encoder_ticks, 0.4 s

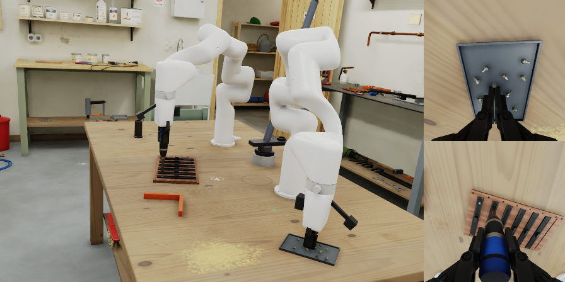R joints 75 31 -39 93 21 63 30, 488 71 160, 0 0 -100, 0 -100 0, 31. L joints -16 15 -47 143 25 30 46, 227 688 28, 2 -2 -100, 77 64 0, 2. Camera 873 1490 560, -37 -89 -27, -93 36 7
2896,2405,1604,3109,2291,2766,2386,31,1865,2216,1516,3675,2334,2388,2571,2

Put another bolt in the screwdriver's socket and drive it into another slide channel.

2889,2410,1610,3100,2286,2773,2363,0,1862,2218,1519,3675,2340,2388,2566,0
